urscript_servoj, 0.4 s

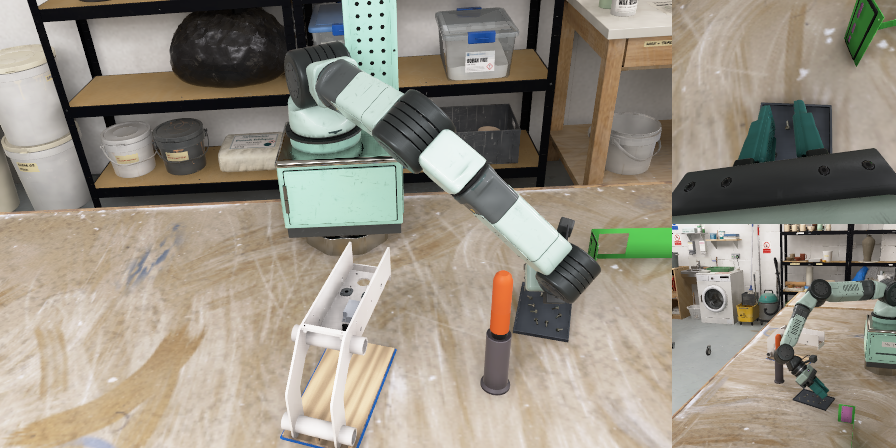R joints -24 83 37 67 -3 70 49, 260 384 803, -75 7 -65, 9 100 0, 24. Camera 1247 88 1579, -84 -8 -54, -4 100 -8
servoj([-0.4158, 1.4482, 0.6409, 1.1738, -0.0483, 1.2273, 0.8571])
rq_move(189)

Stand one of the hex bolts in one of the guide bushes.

servoj([-0.4186, 1.4547, 0.6383, 1.1668, -0.0504, 1.2251, 0.8544])
rq_move(191)
